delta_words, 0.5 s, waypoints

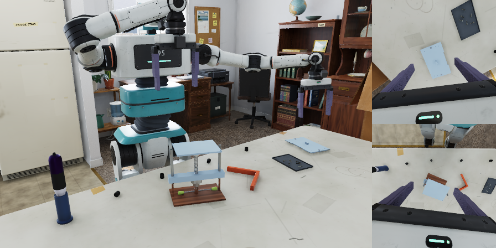R -35 156 968, 0 100 0, 90 0 44, 128. L 610 363 1319, 4 100 -7, -99 3 -12, 128. Base. Camera 542, -1 29 96, 100 2 0

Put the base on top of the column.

R right 0 tipaway 0 L left 5 down 48 away 33 tipaway 4 ccw 12 tipleft 3 B500500500
